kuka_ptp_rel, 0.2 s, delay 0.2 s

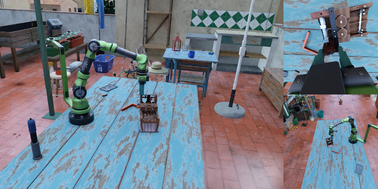R joints 16 16 -15 95 -20 83 -25, 357 -197 209, -1 0 -100, -52 -85 1, 45. Camera -461 -1364 811, 53 75 -40, 83 -56 4

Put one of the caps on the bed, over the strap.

PTP_REL {A1 0.40, A2 0.09, A3 -0.15, A4 -0.06, A5 0.07, A6 -0.01, A7 -0.56}
GRIP(35.3)
